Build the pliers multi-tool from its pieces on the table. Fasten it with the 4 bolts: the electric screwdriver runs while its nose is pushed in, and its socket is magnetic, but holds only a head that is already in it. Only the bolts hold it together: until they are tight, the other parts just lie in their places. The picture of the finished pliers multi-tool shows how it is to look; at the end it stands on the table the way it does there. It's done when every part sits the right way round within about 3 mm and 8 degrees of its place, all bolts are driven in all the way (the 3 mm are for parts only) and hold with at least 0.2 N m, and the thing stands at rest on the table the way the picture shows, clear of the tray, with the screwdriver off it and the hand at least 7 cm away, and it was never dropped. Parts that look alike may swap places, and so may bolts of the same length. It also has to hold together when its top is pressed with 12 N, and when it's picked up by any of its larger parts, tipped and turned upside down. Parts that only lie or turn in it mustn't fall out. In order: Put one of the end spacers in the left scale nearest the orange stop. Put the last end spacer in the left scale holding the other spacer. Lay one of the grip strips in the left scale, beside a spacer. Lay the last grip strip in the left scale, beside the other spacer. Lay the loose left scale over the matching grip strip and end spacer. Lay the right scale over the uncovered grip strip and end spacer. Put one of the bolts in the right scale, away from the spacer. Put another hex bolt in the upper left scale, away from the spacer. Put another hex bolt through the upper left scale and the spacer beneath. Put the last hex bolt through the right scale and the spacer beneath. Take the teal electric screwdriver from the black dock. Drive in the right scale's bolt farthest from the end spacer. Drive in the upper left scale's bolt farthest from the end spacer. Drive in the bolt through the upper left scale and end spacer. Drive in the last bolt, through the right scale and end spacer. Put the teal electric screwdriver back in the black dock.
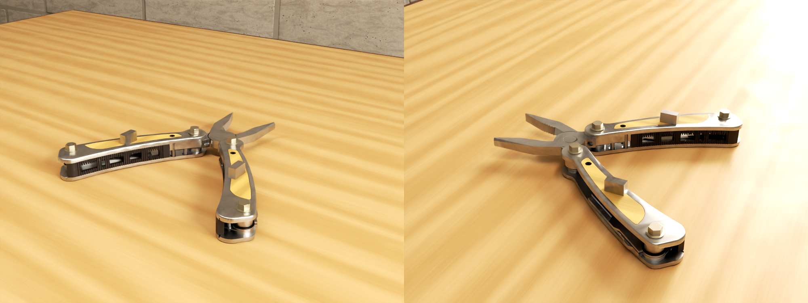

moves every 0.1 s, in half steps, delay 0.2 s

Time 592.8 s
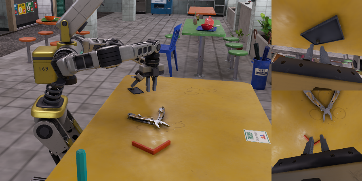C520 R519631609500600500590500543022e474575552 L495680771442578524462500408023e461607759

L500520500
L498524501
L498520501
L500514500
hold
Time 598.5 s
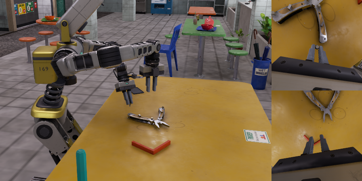C520 R519631609500600500590500543022e474575552 L492672661529585456419498441014e463614755

L500520467492504491500
L500522486e502514492
L501518497
L501510502
hold
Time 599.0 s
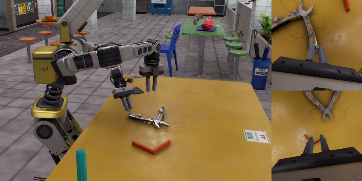C520 R519631609500600500590500543022e474575553 L492676653534579450417500444014e464620751

L500502500
hold
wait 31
L500504500
L501506502
L503508501
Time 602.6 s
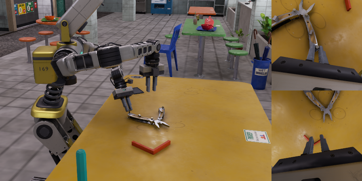C520 R519631609500600500590500543022e474575552 L492677653534579450417500444014e464621751

L503508501
L500506500
L500504500
L500504500
hold
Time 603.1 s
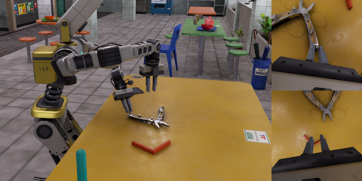C520 R519631609500600500590500543022e474575552 L492679653534579450417500444014e464622751

L500502500
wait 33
L500502500
L500504500
L500506500503500501500
L500508500
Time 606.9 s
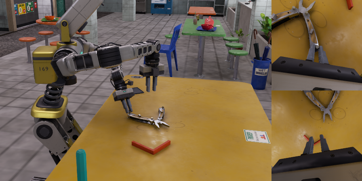C520 R519631609500600500590500543022e474575552 L492679653534580450417500444014e464622751

L500506500502500499500
L500502500502500499514
L500500500500500500510
hold
hold
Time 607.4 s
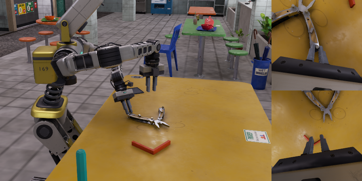C520 R519631609500600500590500543022e474575552 L492680653534580451417501444027e464623750

hold
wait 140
R498500497500502500500 L500496500
R495498489502506499500 L500490500
R488496474502512496505 L500480504
R479496452504524495500 L500468514504500502500
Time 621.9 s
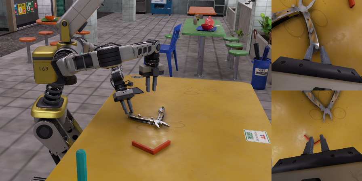C520 R519631608500600500591500541022e473575551 L493680653534580451417501444024e464622750

R472496433506534494500 L500458531508500505500
R464494416507540493500 L504456552513500509500e496442528
R461492409509544492500 L508462573517500513500
R460490407509546492500 L507472590521500515500
R462490406507546493503 L506480596523500514500
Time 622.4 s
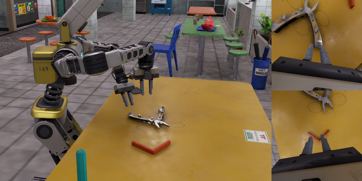C520 R511630590507600505599492511027e457580535 L493670664529586458417501444024e463611756

R462490406507546493500 L504484589521500515500
R461490404508548490500 L505490572517500513500e477468524
R460492402508548490500 L505494549513500509500
R461492404507546493505 L501498528508500505500
R461494404507546493500e424562491 L500500512
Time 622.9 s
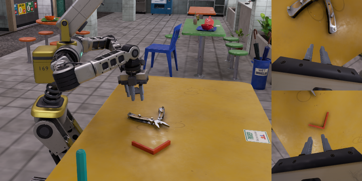C520 R501627564519598508593485467030e431592523 L494666684519594473417501444024e456601764

R461492404507546493500 Le500498500
R459492405507546493500e436556503
R461490404506546491504
R461494404509546492500
R463490403509546492500
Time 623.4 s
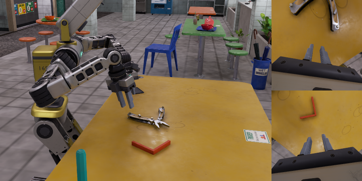C520 R490625538529596505569483430039e413607522 L494666685518595474417501444024e455602765

R463490403507548493500e454514510
R462490401506548491504e453500508
R462490401506546491500
R460490402506546491500e465494508
R462490401508546490500
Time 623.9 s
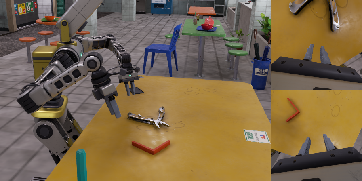C520 R480622512537593498532486406043e401611524 L494666685518595474417501444024e455602765

R459492401508546490505
R459492401507546493500
R459490401507548493500e503500498
R462490401506548491500 L501500502
R462494406506544491503
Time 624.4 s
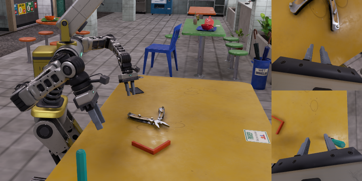C520 R469620485542590489489493401048e396610525 L494666685518595474417501444024e455602765

R467498417505538492500
R473504434504532495500e512496497
R484512456502522496500
R492518476501512497500
R496518490
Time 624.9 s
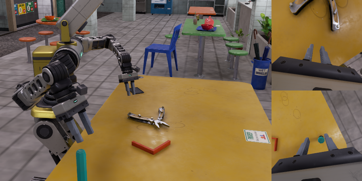C520 R462620466542588480457500410051e399608525 L495666686518595474417501444024e455601765

R501512497
R502506499500500500500
hold
hold
hold
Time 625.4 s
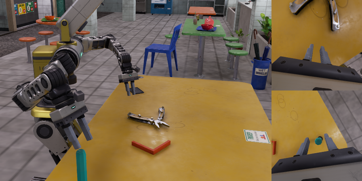C520 R461623464542588479455500411051e398609525 L495666686518595474417501444024e455601765

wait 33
R498506501
R498514501
R500532500
R501548502
R501558502e485524510
R498562501
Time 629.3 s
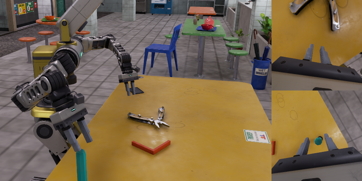C520 R461628464542588479455500411051e396611526 L495666686518595474417501444024e455601765

R500562500
R500560500
R498548501
R498532501e496516505
R500516500
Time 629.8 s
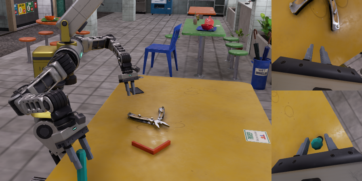C520 R461644465542588479455500411051e392616528 L495666686518595474417501444024e455602765

hold
hold
R498500501500500500460
R498500501500500500460
R500500500500500500460
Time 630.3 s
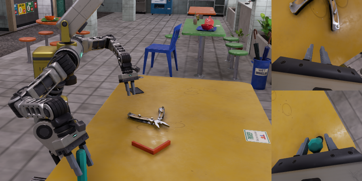C520 R461647465542588479455500411050e392617529 L495666686518595474417501444024e455602765

R500500500500500500490
R500500500500500500490
R500500500500500500490
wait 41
R500496500
R500492500
R500478500
R501464502
